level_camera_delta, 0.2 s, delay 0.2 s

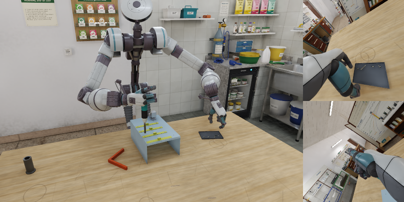R 34 375 1042, 92 -4 38, 38 -3 -93, 0, tips 84 118 98, 32 50 84, 7 50 84. L 442 681 1263, -5 99 10, -55 -11 83, 40, tips 22 -16 149, 22 -97 145, 9 -54 93. Base. Camera 752, 0 37 93, 100 1 0

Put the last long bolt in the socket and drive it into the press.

R500499500500500501500t499500500i500502493m501502492 L499496495495482497479t502485484i503516490m500500500 B500500500
